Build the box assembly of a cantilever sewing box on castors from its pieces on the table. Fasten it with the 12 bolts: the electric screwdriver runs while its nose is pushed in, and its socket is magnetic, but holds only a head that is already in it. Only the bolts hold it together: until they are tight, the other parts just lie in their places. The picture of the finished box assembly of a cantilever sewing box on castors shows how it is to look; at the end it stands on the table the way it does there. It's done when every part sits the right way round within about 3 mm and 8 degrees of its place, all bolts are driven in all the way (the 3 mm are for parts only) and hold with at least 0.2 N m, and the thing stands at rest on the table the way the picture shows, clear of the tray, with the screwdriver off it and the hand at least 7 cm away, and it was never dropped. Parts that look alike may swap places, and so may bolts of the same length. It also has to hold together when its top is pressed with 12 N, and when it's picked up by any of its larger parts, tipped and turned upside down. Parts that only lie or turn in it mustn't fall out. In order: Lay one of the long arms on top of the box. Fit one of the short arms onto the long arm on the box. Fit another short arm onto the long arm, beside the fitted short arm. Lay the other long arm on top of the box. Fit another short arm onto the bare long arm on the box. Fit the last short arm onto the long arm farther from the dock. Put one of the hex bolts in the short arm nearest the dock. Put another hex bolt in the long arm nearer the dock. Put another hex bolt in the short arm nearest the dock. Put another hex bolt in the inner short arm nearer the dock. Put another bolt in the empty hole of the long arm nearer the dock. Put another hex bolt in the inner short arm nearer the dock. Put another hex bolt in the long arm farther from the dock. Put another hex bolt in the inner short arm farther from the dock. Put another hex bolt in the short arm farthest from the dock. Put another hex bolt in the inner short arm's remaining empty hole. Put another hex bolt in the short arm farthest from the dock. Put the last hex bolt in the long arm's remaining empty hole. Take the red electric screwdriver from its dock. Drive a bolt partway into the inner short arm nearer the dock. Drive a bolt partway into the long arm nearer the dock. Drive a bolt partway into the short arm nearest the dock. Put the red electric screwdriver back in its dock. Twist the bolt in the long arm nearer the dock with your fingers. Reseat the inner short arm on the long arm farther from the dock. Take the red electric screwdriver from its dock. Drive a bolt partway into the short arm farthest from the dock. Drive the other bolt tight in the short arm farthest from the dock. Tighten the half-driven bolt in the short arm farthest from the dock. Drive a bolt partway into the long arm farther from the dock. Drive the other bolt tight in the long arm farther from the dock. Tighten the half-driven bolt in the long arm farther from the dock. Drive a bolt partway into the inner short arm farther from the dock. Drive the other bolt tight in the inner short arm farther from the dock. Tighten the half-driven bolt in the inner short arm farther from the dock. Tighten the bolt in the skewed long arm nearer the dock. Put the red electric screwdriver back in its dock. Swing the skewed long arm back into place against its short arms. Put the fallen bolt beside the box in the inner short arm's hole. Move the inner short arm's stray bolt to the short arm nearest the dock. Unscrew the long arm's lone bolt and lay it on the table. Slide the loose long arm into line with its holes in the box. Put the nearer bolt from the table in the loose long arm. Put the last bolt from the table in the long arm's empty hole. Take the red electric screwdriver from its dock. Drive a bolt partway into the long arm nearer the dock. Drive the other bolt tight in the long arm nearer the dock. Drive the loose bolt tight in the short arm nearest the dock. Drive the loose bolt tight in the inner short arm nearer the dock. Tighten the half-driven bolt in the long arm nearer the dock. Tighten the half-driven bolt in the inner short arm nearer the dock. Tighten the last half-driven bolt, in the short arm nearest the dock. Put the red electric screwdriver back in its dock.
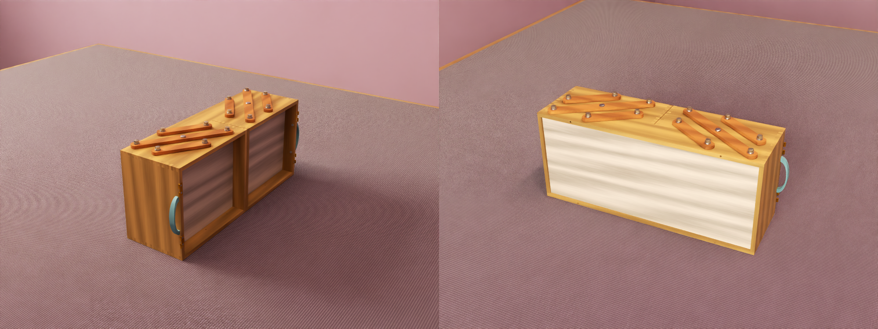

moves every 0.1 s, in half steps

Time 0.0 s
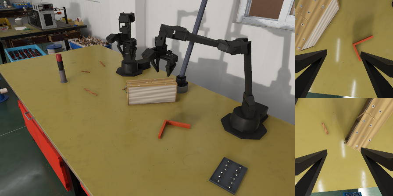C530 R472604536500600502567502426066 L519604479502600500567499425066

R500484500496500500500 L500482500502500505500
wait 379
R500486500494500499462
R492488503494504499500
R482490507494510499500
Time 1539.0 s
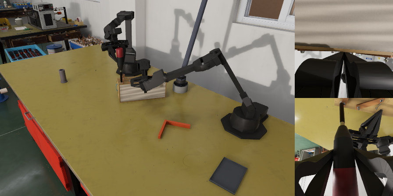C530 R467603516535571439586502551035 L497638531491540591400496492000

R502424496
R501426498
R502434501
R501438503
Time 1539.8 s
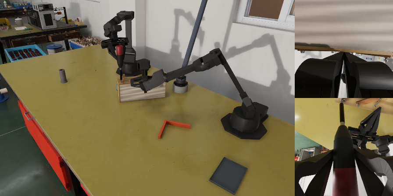C530 R466600516535571438586503551035 L497638531491540591400496492000

R503446499
hold
hold
hold
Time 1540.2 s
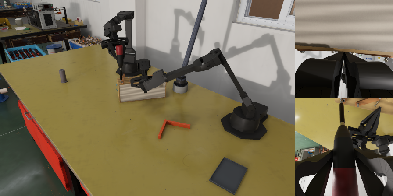C530 R466600516535571438586502551035 L497638531491540591400496492000

hold
hold
hold
hold
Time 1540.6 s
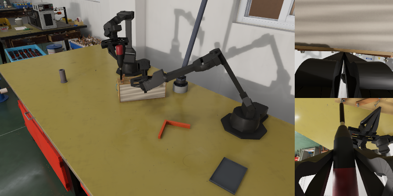C530 R466600516535571438586502551035 L497638531491540591400496492000

hold
hold
hold
hold
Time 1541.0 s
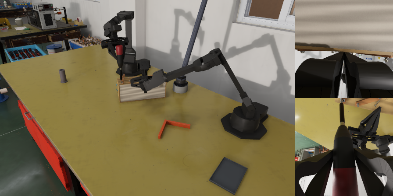C530 R466600516535571438586503551035 L497638531491540591400496492000

hold
hold
hold
R500440500
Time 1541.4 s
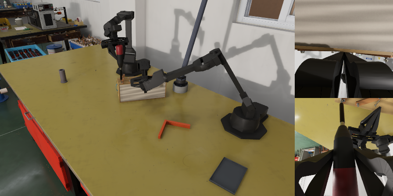C530 R466600516535571438586503551035 L497638531491540591400496492000

R497434501487502501500
R488430508488508501500
R476428514490514502500
R455430526492522503500
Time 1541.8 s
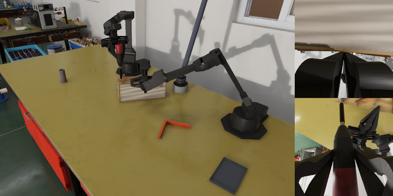C530 R466598517533571438587502549035 L497638531491540591400496492000

R437434538495532502500
R414446551497542503500
R396464565498550504500
R385478571500554504500
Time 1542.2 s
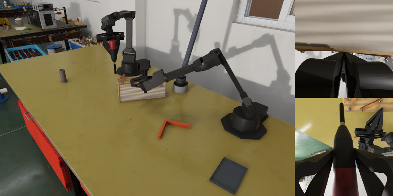C530 R455595523520574436595501531035 L497638531491540591400496492000

R379480571498558504500
R376480572498558505500
R378478573498558505500
R377478574498558505500
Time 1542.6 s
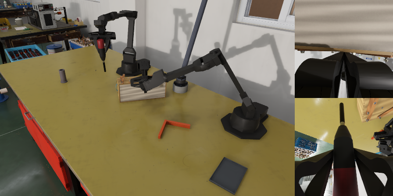C530 R438596533502576436600501504035 L497638531491540591400496492000

R376478576497558507500
R375480578495558506500
R376482581494556508500
R377482579494556508500
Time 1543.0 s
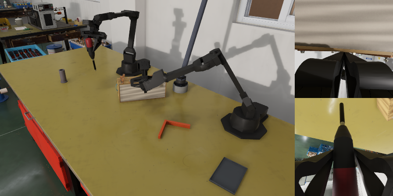C530 R416598546479578441595503470035 L497638531491540591400496492000

R376482576493556510500
R375480574493554510500
R373478573492554512500
R372480570492554512500
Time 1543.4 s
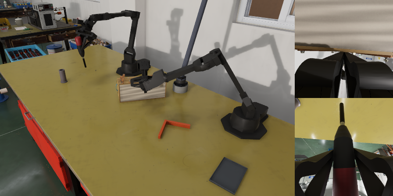C530 R397599558460577450582505443035 L497638531491540591400496492000

R371478569490552513500
R373474568489552515500
R372472570488550517500
R374472571490550517500
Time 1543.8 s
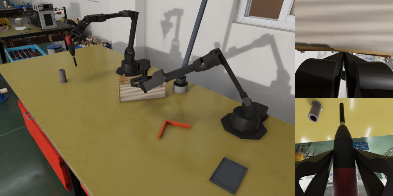C530 R379601569445575463562506421035 L497638531491540591400496492000

R375472569489548519500
R378472568489546519500
R383474566489542519500
R398482557492536518500
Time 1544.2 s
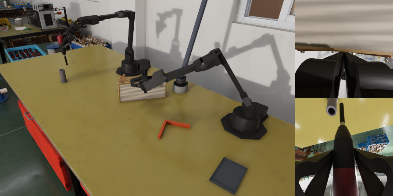C530 R361602580434571477539506408035 L497638531491540591400496492000

R415488548493528516500
R440496532494520513500
R461498520495512511500
R475494511
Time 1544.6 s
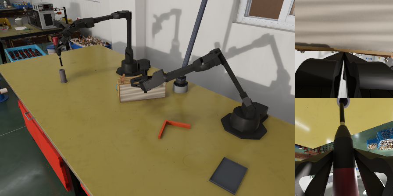C530 R351607587429569485526506404035 L497638531491540591400496492000

R485494504
hold
hold
R494482504
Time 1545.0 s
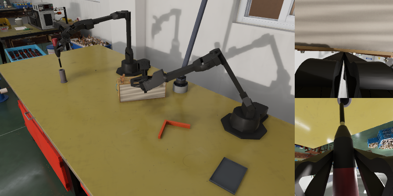C530 R350608587428568485525506403035 L497638531491540591400496492000

hold
hold
hold
hold
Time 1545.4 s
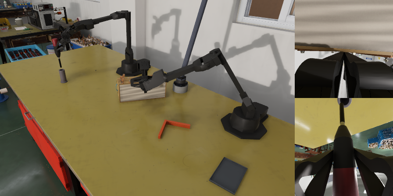C530 R350609587428568485525506403035 L497638531491540591400496492000

hold
hold
hold
hold
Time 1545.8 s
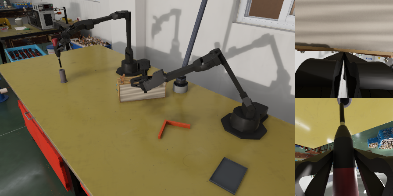C530 R350609587428568485525506403035 L497638531491540591400496492000

hold
hold
hold
hold
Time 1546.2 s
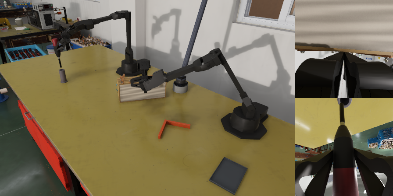C530 R350609587428568485525506403035 L497638531491540591400496492000

hold
hold
hold
hold
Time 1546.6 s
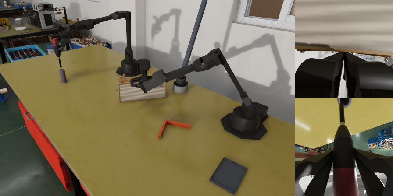C530 R350609587428568485525506403035 L497638531491540591400496492000

hold
hold
hold
hold
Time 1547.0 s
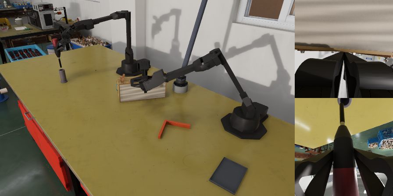C530 R350609587428568485525506403035 L497638531491540591400496492000

hold
hold
hold
hold
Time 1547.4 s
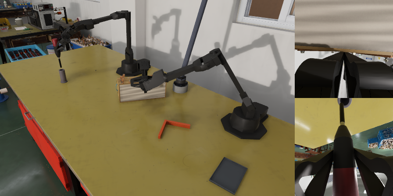C530 R350609587428568485525506403035 L497638531491540591400496492000

hold
hold
hold
hold
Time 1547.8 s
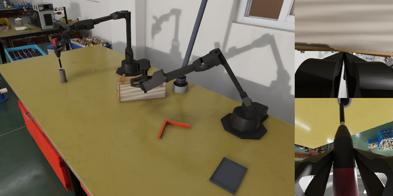C530 R350609587428568485525506403035 L497638531491540591400496492000

hold
hold
hold
hold
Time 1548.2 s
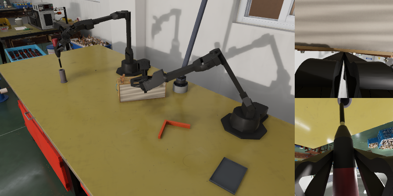C530 R350609587428568485525506403035 L497638531491540591400496492000

hold
hold
hold
hold
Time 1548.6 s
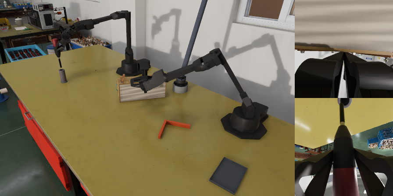C530 R350609587428568485525506403035 L497638531491540591400496492000

hold
hold
hold
hold
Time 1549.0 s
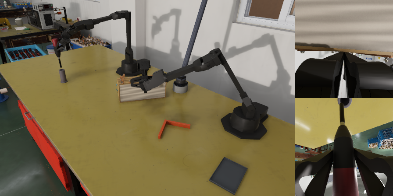C530 R350609587428568485525506403035 L497638531491540591400496492000

hold
R495474502
R498468499497500507500
R502464496496500509500
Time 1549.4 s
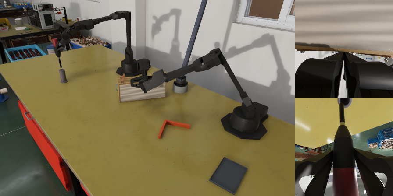C530 R350609587428568485525506403035 L497638531491540591400496492000

R505462494495498511500
R507462490
R511464485
R510468483497498512500
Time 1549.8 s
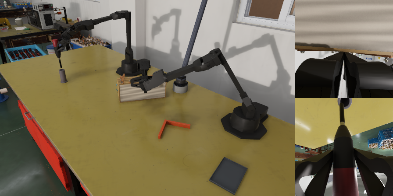C530 R350610587428568486525506403035 L497638531491540591400496492000

R510474483
R507482484
R504488486496496509500
R502490490497498507500
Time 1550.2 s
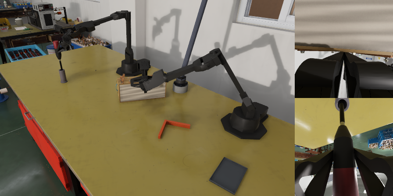C530 R351612585427567486525507403035 L497638531491540591400496492000

R500492491
R500496491
R499502488498496505500
R499506488
